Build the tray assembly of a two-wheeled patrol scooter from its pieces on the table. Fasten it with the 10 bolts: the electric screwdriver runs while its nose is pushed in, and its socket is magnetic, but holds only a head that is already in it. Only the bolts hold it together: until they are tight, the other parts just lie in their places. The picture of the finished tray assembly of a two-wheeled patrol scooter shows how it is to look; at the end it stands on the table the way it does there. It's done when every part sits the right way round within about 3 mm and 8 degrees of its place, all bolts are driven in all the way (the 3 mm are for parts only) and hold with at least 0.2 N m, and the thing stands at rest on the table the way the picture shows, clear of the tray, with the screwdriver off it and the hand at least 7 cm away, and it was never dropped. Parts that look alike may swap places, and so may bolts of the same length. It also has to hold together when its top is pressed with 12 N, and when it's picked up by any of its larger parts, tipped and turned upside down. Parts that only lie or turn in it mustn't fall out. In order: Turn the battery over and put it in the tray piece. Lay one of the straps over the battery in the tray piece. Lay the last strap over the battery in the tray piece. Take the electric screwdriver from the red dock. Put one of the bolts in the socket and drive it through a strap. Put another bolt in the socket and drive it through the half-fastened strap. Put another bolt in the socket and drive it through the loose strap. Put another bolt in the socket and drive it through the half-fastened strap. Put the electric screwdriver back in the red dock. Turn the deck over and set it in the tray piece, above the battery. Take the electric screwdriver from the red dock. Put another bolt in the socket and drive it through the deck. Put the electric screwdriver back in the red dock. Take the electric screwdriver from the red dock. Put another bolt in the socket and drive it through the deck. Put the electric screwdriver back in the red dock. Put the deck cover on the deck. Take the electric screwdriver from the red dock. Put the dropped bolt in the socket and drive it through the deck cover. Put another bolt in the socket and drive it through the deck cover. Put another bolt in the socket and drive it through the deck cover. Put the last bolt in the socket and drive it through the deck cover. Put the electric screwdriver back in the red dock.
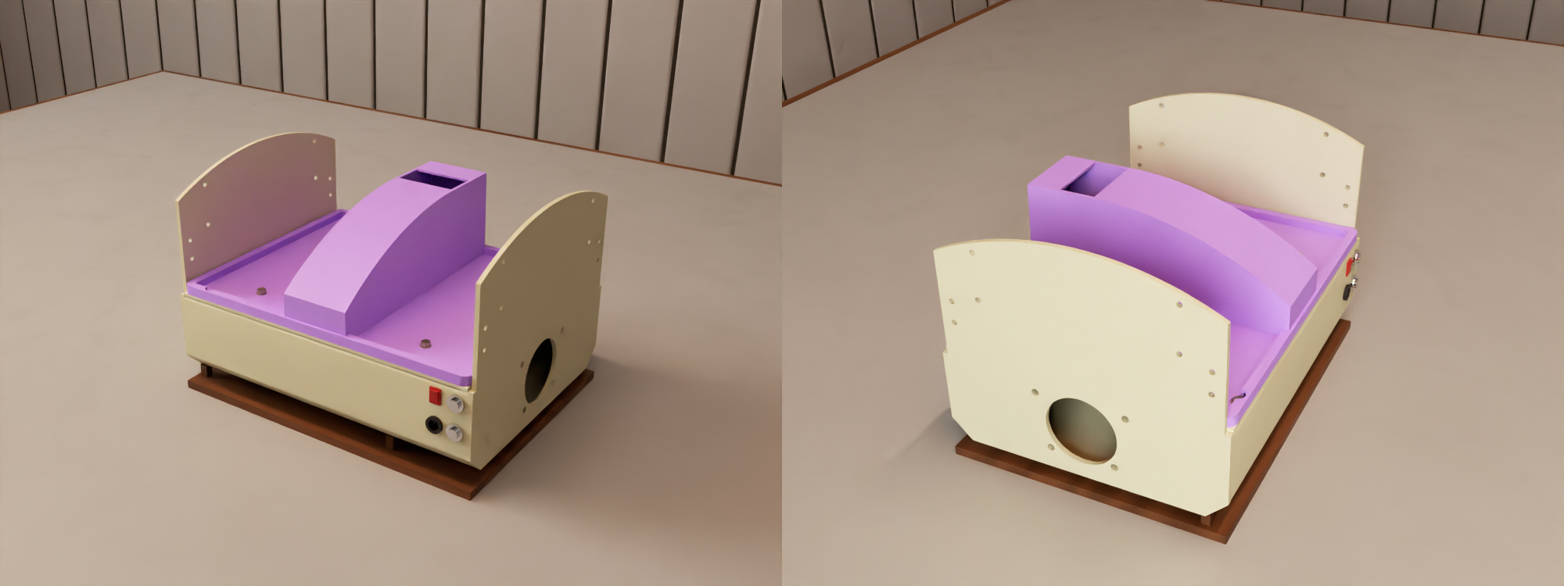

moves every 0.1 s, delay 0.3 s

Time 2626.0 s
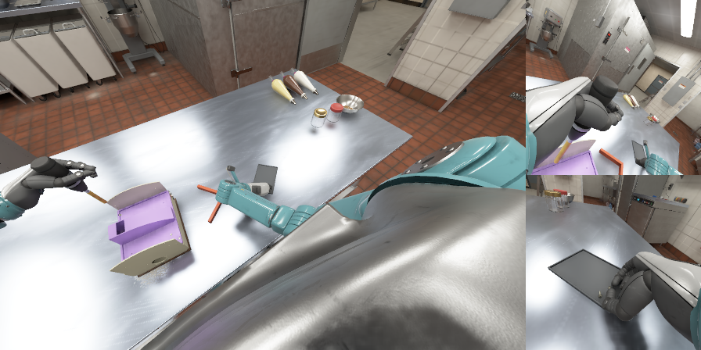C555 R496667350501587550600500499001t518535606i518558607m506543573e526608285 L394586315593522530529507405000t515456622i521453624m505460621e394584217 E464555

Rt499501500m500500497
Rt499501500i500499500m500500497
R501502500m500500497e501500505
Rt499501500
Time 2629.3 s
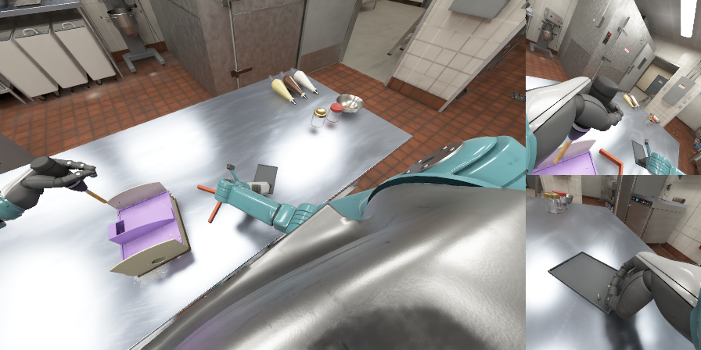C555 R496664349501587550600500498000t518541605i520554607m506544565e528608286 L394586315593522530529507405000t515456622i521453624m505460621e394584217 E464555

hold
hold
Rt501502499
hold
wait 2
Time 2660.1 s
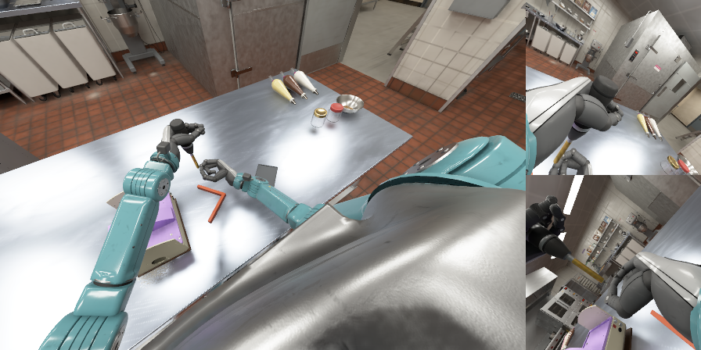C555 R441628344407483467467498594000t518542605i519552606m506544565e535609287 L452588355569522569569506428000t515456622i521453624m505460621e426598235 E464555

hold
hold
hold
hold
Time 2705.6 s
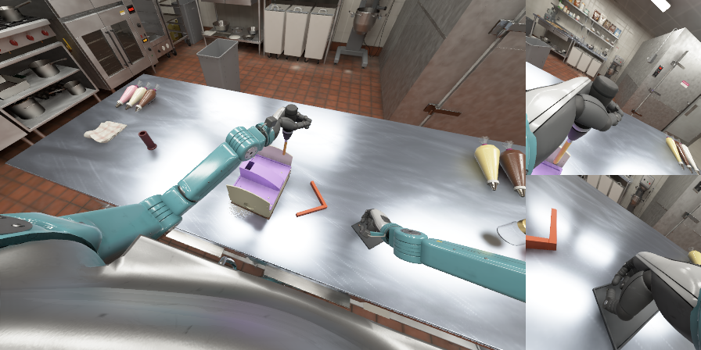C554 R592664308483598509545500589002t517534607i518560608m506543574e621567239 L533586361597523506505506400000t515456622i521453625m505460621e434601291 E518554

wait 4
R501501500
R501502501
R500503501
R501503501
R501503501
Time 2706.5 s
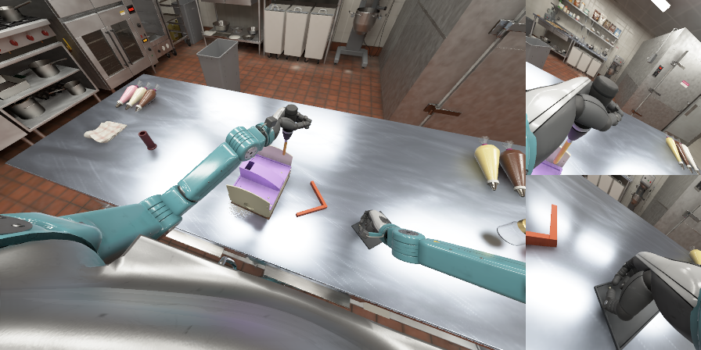C554 R592666308483598508545500589002t517534607i518560608m506543574e620568239 L533586361597523506505506400000t515456622i521453625m505460621e434601291 E518554

R500500499
R499499499
Ri499500501
Ri500500501
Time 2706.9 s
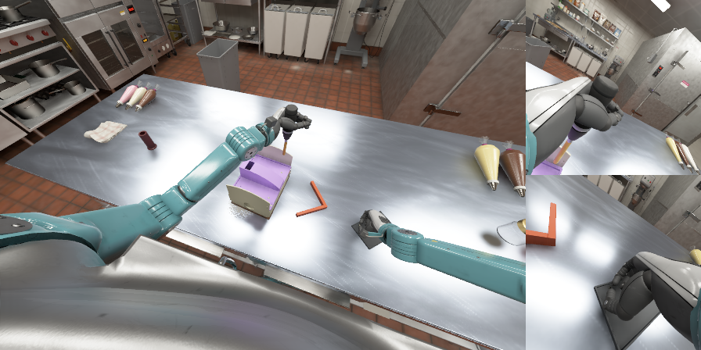C554 R593667309483598508545500589002t517534607i519559607m506543574e620569240 L533586361597523506505506400000t515456622i521453625m505460621e434601291 E518554

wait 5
Ri499500500
R500501499
R500502498
R499502497
R499502496
R498501495
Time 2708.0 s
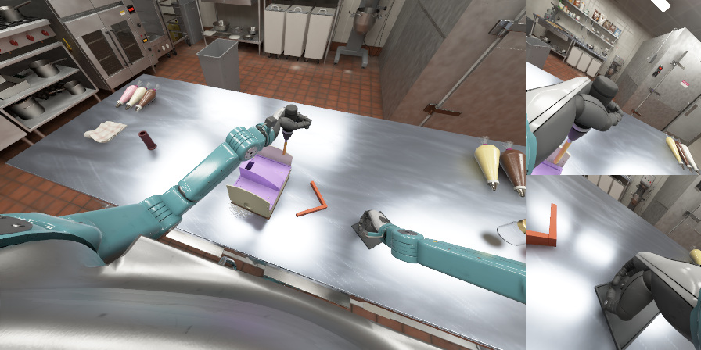C554 R592666308483598509545500589002t517534607i518560608m506543574e620568239 L533586361597523506505506400000t515456622i521453625m505460621e434601291 E518554

R498501495i500499500
R499501497
R499501497
R498501497i500500499
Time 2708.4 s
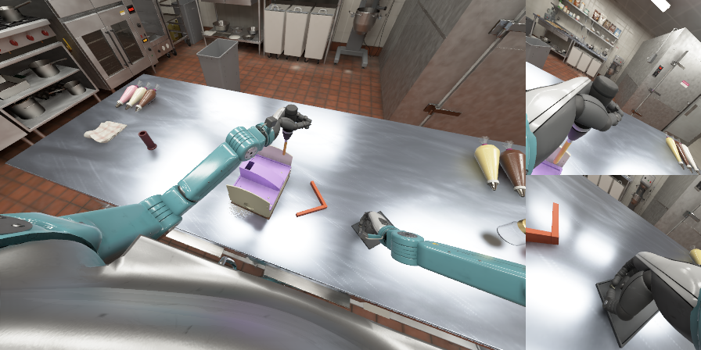C554 R592667307483598508545500589002t517534607i518560608m506543574e620569239 L533586361597523506505506400000t515456622i521453625m505460621e434601291 E518554

R498501497
R498501497
R498501496i500500501
R498501496
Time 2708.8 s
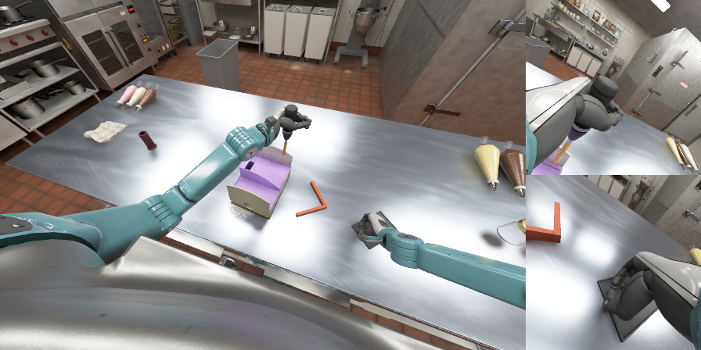C554 R591667306483598508545500589002t517535607i518559607m506543574e620569238 L533586361597523506505506400000t515456622i521453625m505460621e434601291 E518554

Rt501498500
Rt501497501
Rt501496501
Rt500496502
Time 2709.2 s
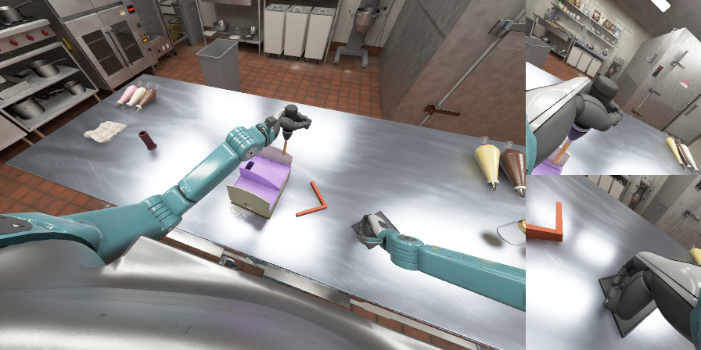C554 R591667304483598508545500589000t517537605i518560608m506543574e620569237 L533586361597523506505506400000t515456622i521453625m505460621e434601291 E518554

Re493533460
hold
R504502496500500499500t501496503
Rt500496503
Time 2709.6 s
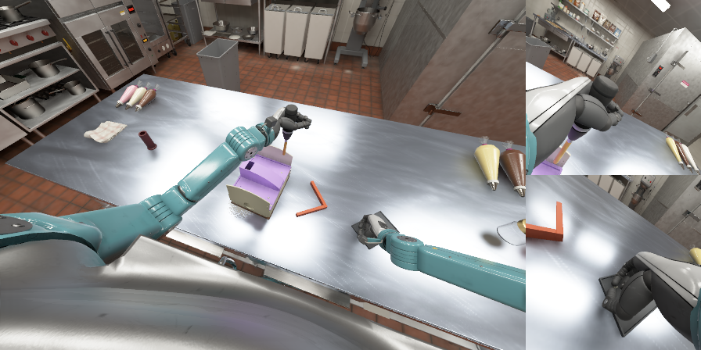C554 R590667305483598508545500589001t518535605i518560608m506543574e620569237 L533586361597523506505506400000t515456622i521453625m505460621e434601291 E518554

hold
R500498500t499496503
R500492501500499500500
R501490502501496502500
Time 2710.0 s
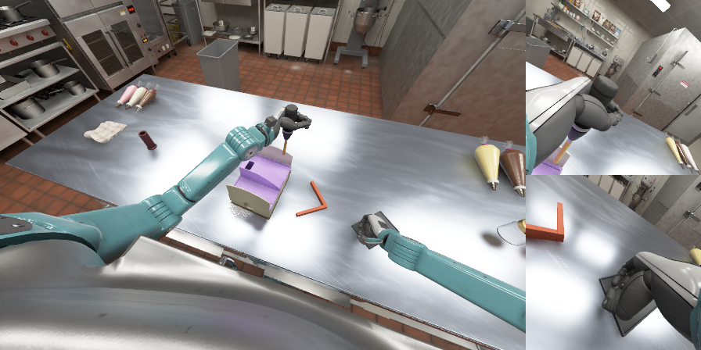C554 R590666304483598508545500589002t518534606i518560608m506543574e619577227 L533586361597523506505506400000t515456622i521453625m505460621e434601291 E518554

R504493502501493503500t500501499
R504497501500491504500t500503498
R505498501500491504500
R504498501501490504500
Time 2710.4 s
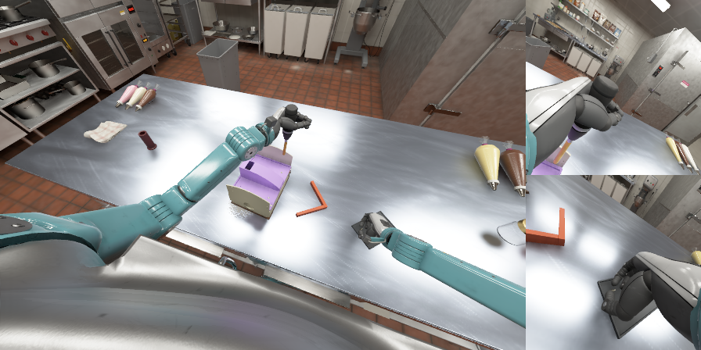C554 R591664304481598508541500591005t518531608i518560608m506543574e620575226 L533586361597523506505506400000t515456622i521453625m505460621e434601291 E518554

R504498501501490504500
R504497501500490505500
R504497501500491505500
R504497501500491504500
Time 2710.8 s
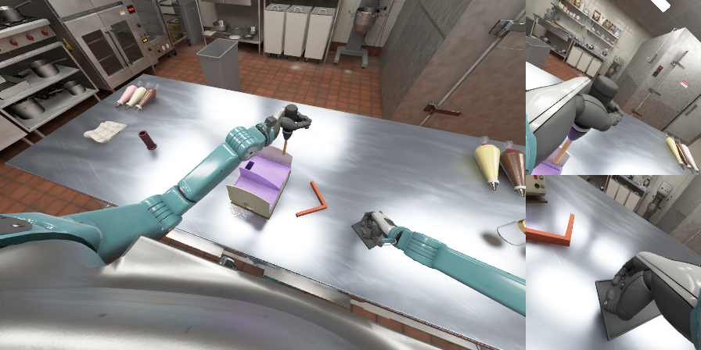C554 R592663305474597505528502596003t518534606i518560608m506543574e622572227 L533586361597523506505506400000t515456622i521453625m505460621e434601291 E518554

R503498501500490504500
R504498501500490504500
R504498501500491504500
R504498501500491504500
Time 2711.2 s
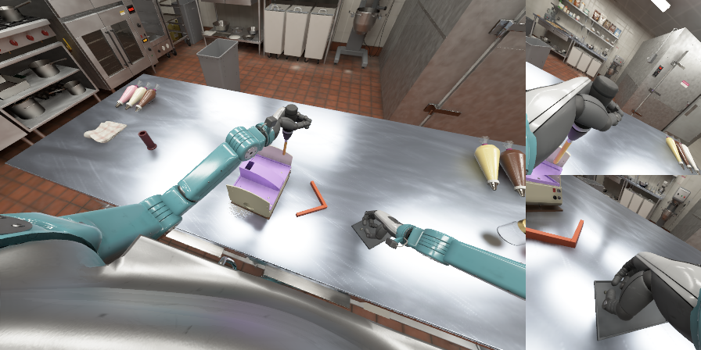C554 R593662305468595501513503599003t518534606i518560608m506543574e623566231 L533586361597523506505506400000t515456622i521453625m505460621e434601291 E518554

R503498501500490504500
R503498502500490504500
R504498501500491504500e494498514
R504498501500491505500
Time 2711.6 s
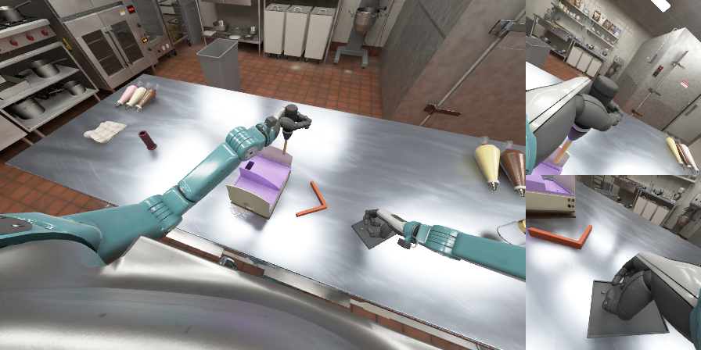C554 R595661305462592497499503600003t518534606i518560608m506543574e623560240 L533586361597523507505506400000t515456622i521453625m505460621e434601291 E518554

R503498501500490505500e495505508
R503498501500490504500
R503498501500491504500e495508504
R502497502501491504500
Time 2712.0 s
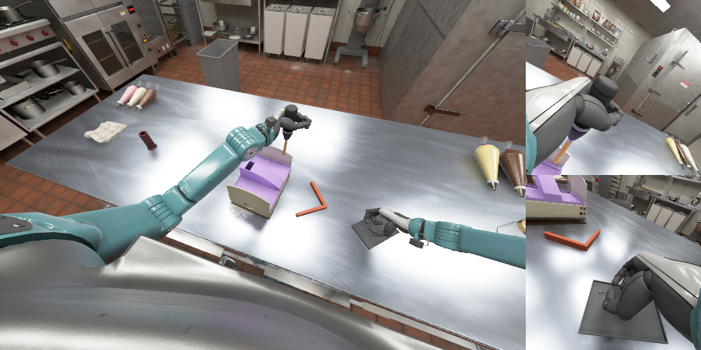C554 R596660306457590491485502599003t518534606i518560608m506543574e621558247 L533586361597523506505506400000t515456622i521453625m505460621e434601291 E518554

R502498500500492503500
hold
R500500500500499501500
hold
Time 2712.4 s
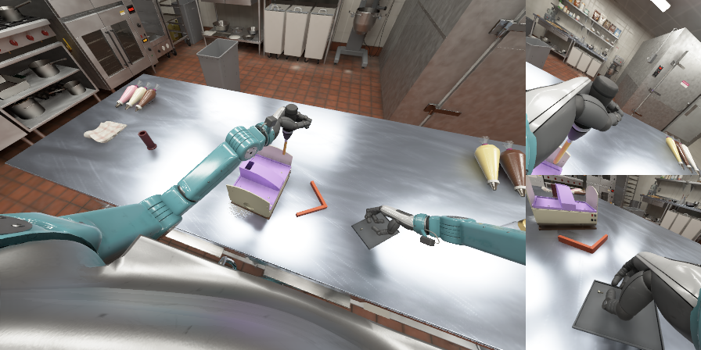C554 R597659306454587486472500596003t518534606i518560608m506543574e618561249 L533586361597523506505506400000t515456622i521453625m505460621e434601291 E518554

hold
hold
hold
hold
hold
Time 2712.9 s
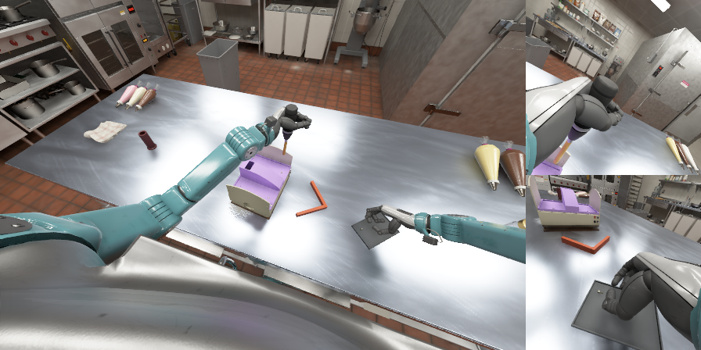C554 R597658306452587485469500595003t518534606i518560608m506543574e617562250 L533586361597523506505506400000t515456622i521453625m505460621e434601291 E518554

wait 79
R498500499501498497500e502500496
R496500499502497495500
R495501499503497494500
R494502500503496493500
R495502500503496492500
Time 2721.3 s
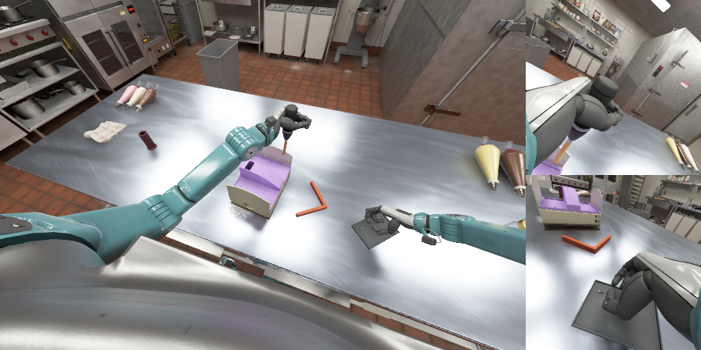C554 R597659306455588485467500594003t518534606i518560608m506543574e618562249 L533586361597523506505506400000t515456622i521453625m505460621e434602291 E518554

R495502499503496492500
R495502498503496493500
R494502498503496493500
R494501499503496493500
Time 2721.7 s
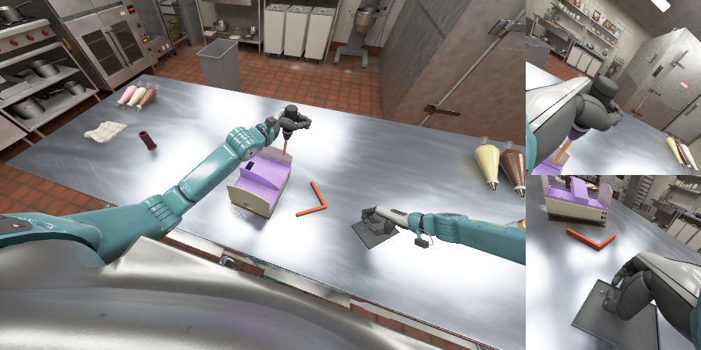C554 R595660306466593486462500593003t518534606i518560608m506543574e619560249 L533586361597523506505506400000t515456622i521453625m505460621e434601291 E518554

R495501499503496493500
R496503499503497493500
R497506499503497494500
R498509499
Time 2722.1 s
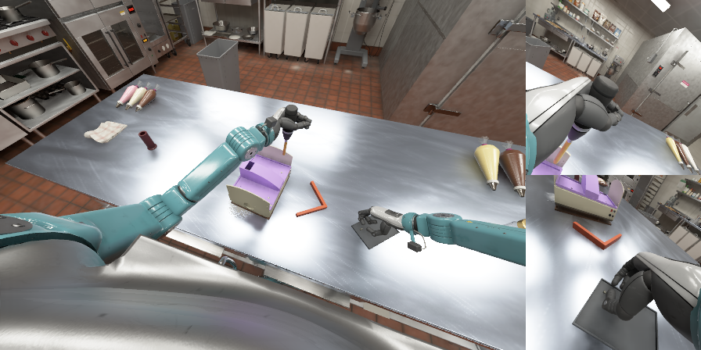C554 R593661305475596488457500590003t518534606i518560608m506543574e620558248 L533586361597523506505506400000t515456622i521453625m505460621e434601291 E518554

R499511499
R499507500
R499503500
hold
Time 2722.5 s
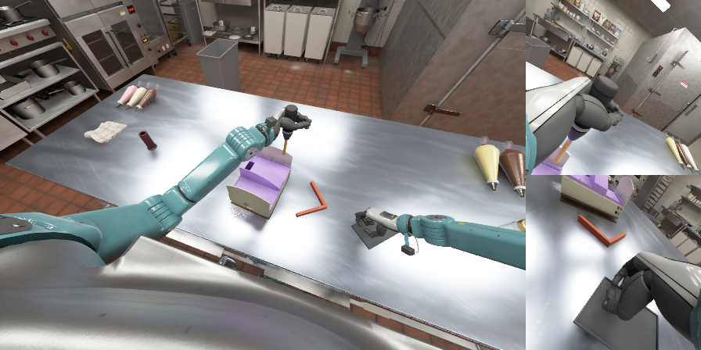C554 R592664305483598491454500589003t518534606i518560608m506543574e620559248 L533586361597523506505506400000t515456622i521453625m505460621e434601291 E518554

hold
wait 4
R501502500
R501503500
R500503500
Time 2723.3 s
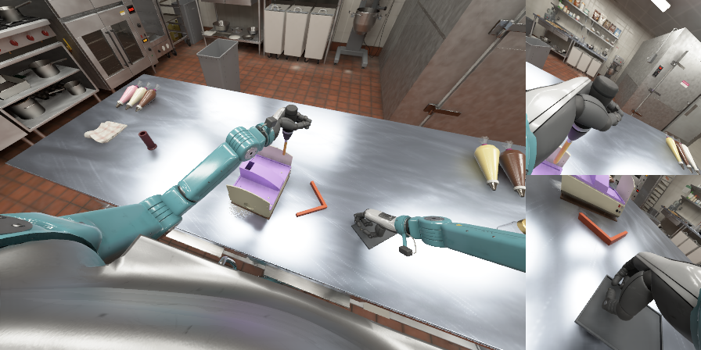C554 R592665305483598491454500589003t518534606i518560608m506543574e619561248 L533586361597523506505506400000t515456622i521453624m505460621e434601291 E518554

R500503500
R501503500
R501503500
R500500500
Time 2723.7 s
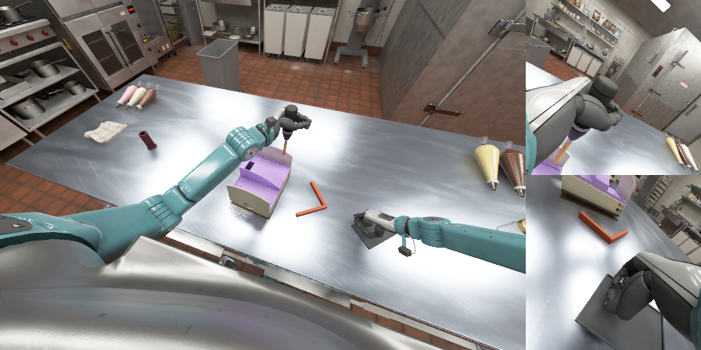C554 R592667305483598491453500589003t518534606i518560608m506543574e619562248 L533586361597523506505506400000t515456622i521453624m505460621e434601291 E518554

hold
hold
hold
hold
